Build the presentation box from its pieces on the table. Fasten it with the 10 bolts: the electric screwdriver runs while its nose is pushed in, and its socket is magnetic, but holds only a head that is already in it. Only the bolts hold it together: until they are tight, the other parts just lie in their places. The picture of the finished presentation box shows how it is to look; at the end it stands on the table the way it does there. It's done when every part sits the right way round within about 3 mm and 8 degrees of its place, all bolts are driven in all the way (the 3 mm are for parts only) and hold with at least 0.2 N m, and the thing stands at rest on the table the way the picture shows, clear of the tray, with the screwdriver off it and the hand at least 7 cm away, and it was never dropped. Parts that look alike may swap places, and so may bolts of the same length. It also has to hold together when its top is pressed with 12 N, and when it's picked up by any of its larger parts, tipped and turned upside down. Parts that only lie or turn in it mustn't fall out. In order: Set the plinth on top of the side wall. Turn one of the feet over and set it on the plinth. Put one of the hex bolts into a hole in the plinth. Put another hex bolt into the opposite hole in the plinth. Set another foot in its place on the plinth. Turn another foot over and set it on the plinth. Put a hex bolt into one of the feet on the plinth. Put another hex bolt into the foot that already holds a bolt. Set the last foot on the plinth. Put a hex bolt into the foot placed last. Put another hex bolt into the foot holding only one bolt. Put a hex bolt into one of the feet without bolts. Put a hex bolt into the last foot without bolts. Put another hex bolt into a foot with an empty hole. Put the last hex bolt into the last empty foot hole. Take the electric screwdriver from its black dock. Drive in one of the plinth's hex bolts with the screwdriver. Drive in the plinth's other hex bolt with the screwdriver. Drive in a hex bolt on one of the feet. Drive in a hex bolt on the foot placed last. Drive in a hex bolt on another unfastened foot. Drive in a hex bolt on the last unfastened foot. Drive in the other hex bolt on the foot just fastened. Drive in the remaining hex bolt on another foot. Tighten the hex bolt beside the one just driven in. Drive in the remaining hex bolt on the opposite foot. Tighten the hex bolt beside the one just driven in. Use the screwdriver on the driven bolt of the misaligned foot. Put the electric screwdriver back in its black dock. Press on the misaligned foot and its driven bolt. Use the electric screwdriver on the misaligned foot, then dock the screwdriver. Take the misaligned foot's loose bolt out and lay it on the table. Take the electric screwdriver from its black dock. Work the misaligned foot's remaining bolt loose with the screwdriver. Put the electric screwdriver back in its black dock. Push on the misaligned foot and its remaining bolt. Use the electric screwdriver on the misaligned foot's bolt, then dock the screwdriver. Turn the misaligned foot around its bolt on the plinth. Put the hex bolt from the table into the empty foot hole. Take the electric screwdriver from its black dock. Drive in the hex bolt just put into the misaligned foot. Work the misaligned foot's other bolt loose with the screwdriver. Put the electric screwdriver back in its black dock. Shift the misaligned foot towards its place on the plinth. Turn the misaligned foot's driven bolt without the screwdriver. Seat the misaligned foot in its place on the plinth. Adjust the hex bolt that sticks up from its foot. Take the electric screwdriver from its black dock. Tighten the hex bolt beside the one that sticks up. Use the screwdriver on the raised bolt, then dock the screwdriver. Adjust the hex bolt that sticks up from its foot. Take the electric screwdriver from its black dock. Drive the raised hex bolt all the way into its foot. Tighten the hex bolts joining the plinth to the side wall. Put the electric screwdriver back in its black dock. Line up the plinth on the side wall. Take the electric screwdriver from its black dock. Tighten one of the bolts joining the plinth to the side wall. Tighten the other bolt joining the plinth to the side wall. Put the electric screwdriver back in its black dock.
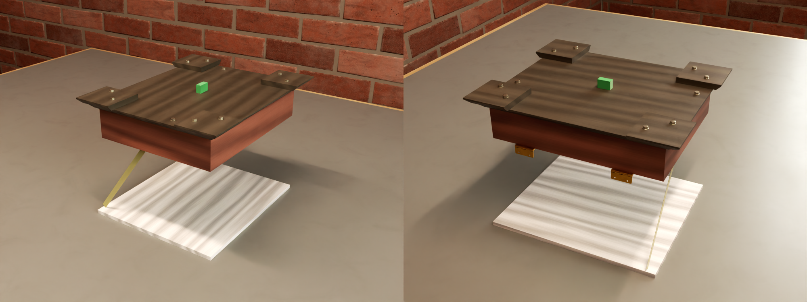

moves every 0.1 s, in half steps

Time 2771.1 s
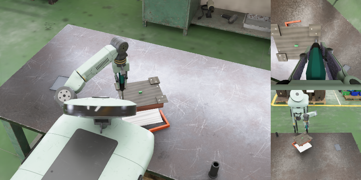C544 R476778558501600498403500477027e415750501

R500502500500490500500
R500500500500490500500
R500502500500490500500
R500502500500488500500
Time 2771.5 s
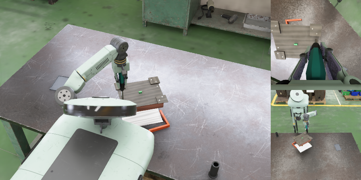C544 R476778558501600499405500470027e415749501

R500500500500488500500
R500502500500490500500
R500502500500490500500
R500500500500490500500e501490494
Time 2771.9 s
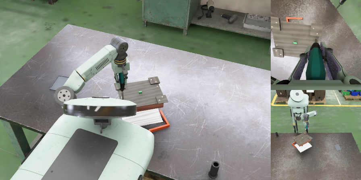C544 R476778558501600499407500462027e415748500

R500500500500490500500
R500500500500490500500
R500500500500490500500
R500500500500490500500
